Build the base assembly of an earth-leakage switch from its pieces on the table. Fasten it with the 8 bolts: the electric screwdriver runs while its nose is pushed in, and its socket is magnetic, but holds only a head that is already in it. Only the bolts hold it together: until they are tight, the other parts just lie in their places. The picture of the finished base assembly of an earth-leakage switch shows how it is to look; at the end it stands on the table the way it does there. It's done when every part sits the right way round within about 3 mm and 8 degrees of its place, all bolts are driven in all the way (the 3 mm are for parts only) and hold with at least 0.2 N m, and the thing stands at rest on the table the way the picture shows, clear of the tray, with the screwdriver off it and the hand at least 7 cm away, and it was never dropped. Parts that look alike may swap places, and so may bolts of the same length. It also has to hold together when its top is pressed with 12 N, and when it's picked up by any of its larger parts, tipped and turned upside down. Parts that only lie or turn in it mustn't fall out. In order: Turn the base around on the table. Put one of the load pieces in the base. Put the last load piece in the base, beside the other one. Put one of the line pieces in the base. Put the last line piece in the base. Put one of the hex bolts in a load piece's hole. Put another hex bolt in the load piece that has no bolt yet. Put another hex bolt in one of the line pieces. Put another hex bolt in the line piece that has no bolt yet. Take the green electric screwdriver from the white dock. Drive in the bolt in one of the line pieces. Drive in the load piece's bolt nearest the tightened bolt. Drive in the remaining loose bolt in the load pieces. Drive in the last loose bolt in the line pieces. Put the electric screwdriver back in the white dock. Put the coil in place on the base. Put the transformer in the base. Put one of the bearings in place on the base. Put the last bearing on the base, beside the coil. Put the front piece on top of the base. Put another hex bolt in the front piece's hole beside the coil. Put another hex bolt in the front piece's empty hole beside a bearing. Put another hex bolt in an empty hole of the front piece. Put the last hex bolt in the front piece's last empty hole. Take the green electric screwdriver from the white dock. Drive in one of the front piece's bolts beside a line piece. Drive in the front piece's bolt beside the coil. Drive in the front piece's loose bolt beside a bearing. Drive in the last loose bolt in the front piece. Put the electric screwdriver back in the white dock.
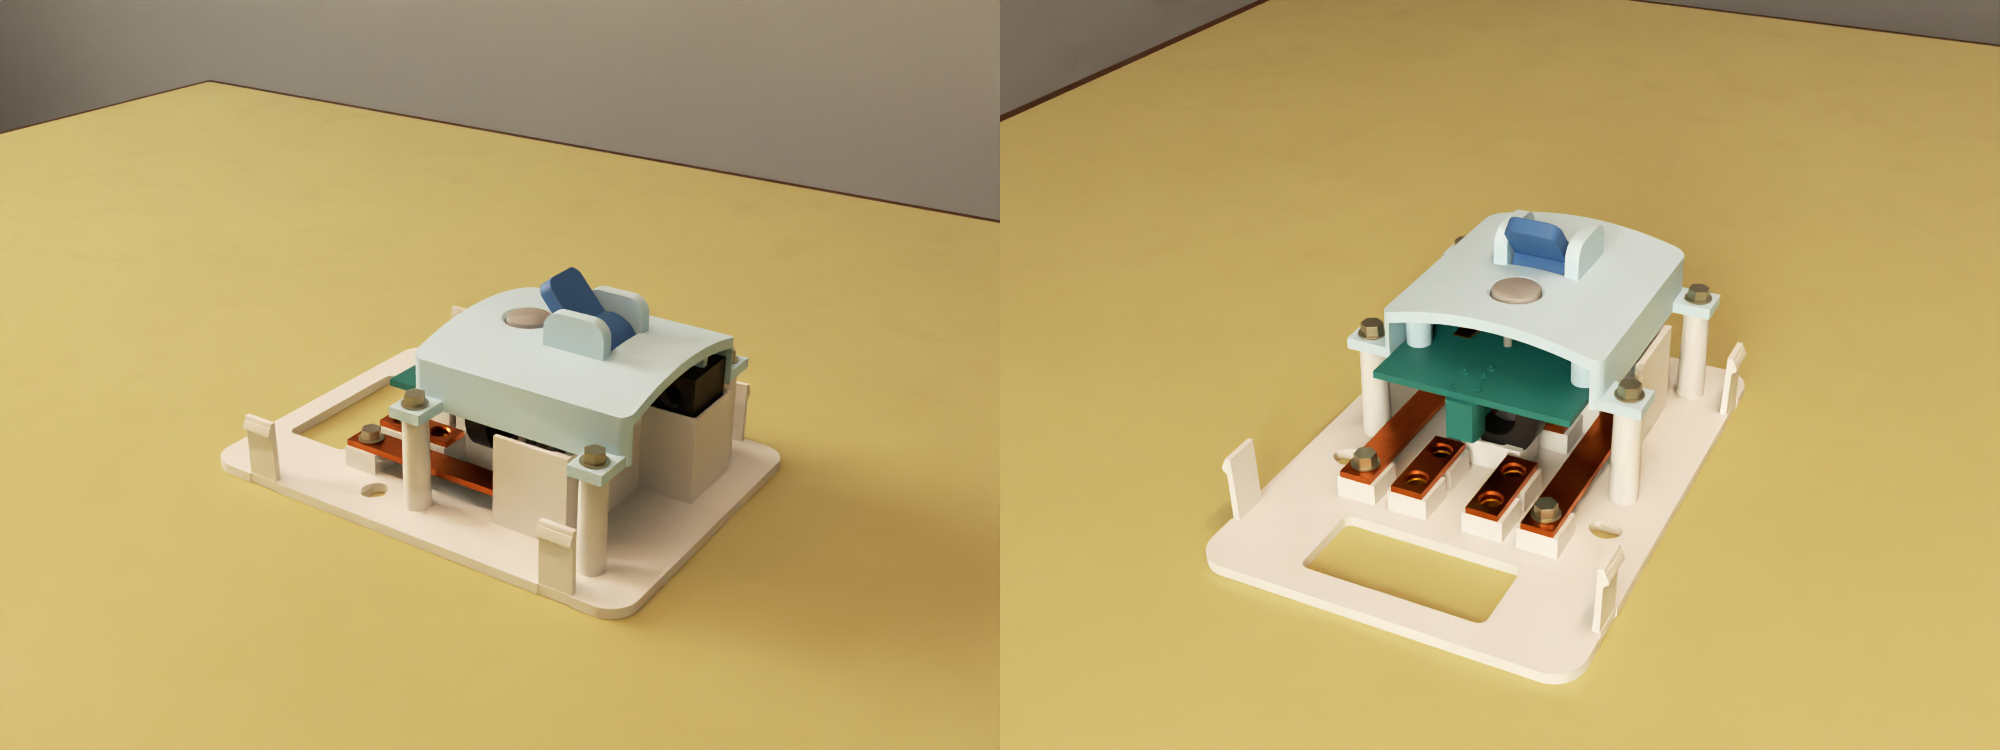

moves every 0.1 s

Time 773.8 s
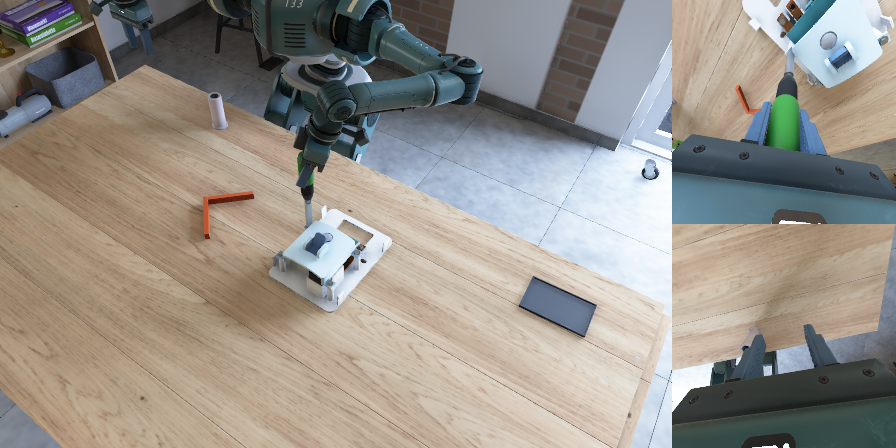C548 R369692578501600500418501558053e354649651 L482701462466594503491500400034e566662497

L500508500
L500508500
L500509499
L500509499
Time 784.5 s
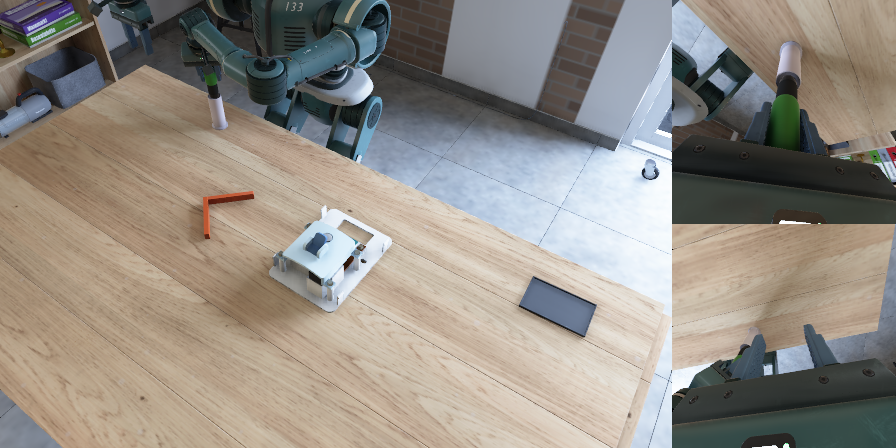C548 R368692578501600500418501558053e354650651 L411716581497594535400500491034e462668506

hold
hold
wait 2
L501500501500500499514
L501500501500500499513
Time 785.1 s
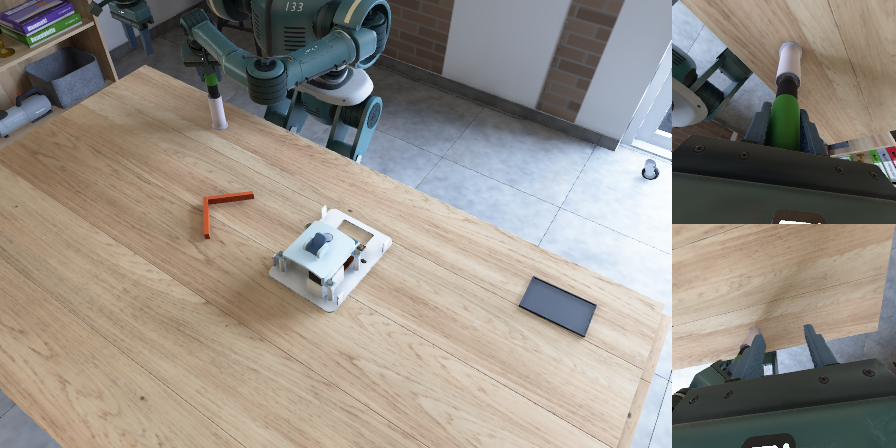C548 R368693578501600500418501558053e354650651 L411716581496594535400499491034e462668506

hold
hold
hold
L499498499
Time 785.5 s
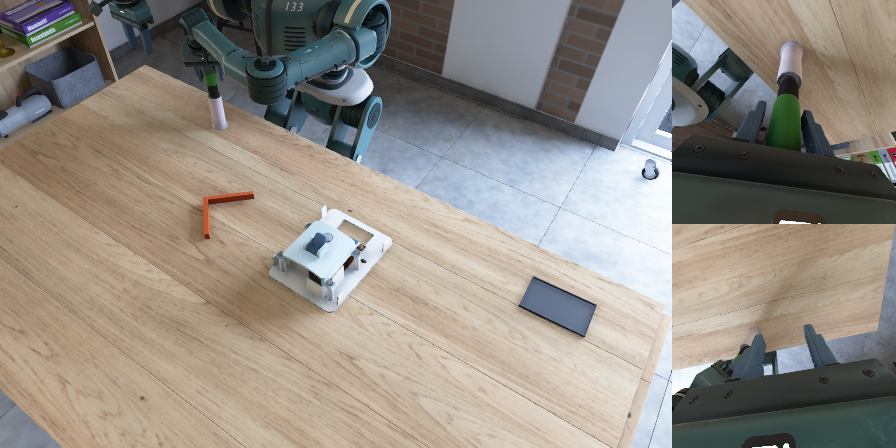C548 R369692578501600500418501558053e355650651 L411716581497594535400500491047e462668506

L499494499
L500487500
L500480500
L500472500e500490501
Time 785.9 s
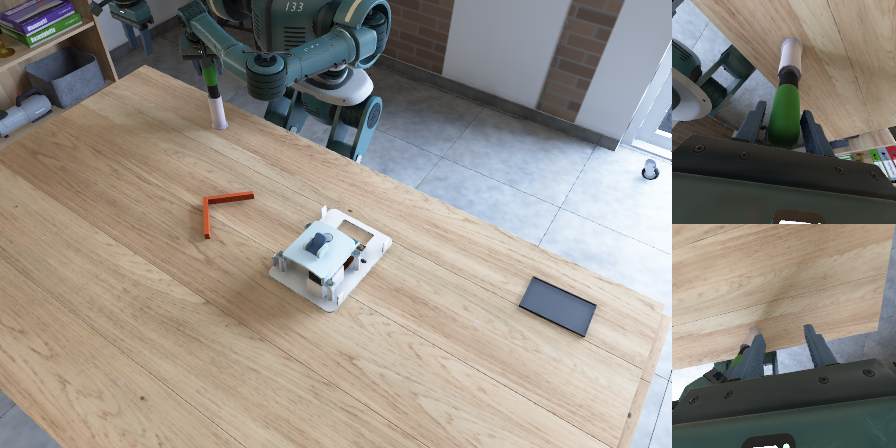C548 R369692578501600500418501558053e354650651 L411710581497594535400500491047e462666506

L500465500
L500462500
L500463500
L500473500
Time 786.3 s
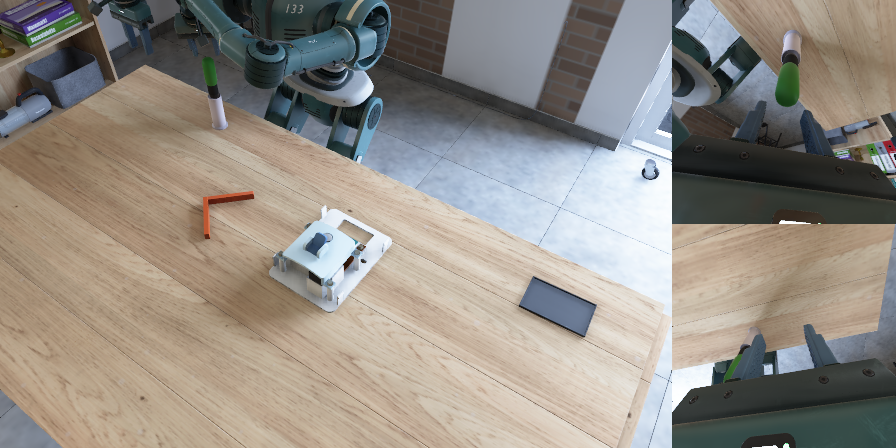C548 R369692578501600500418501558053e355651651 L411695581497594535400500491047e462659507

L500483500
L500492500
hold
L500500500
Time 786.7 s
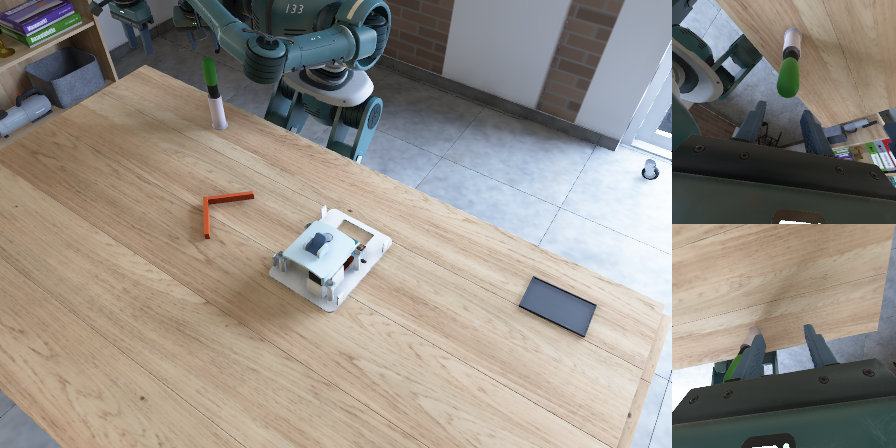C548 R369692578501600500418501558053e355651651 L411692581497594535400500491047e462656508

hold
hold
hold
hold
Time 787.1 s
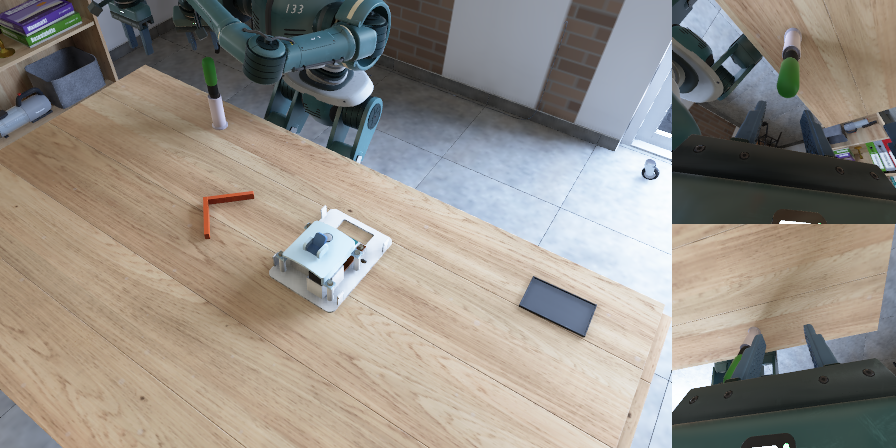C548 R369692578501600500418501558053e355651651 L411692581497594535400500491047e462656508

hold
hold
hold
hold
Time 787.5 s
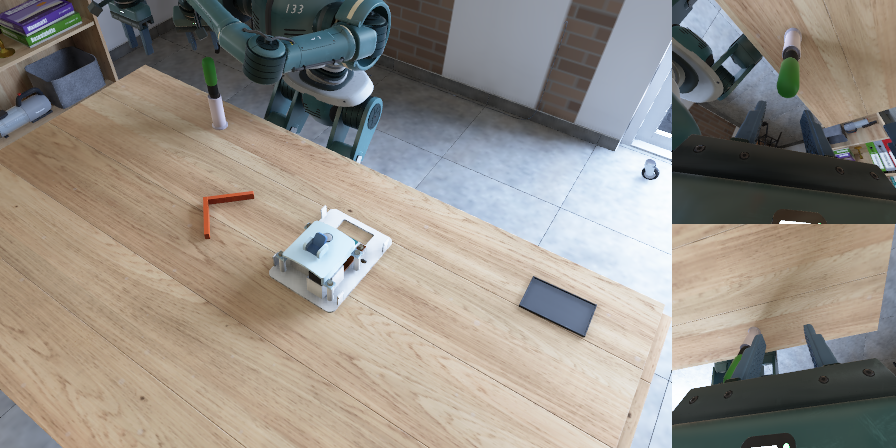C548 R369692578501600500418501558053e355651651 L411692581497594535400500491047e462656508

done
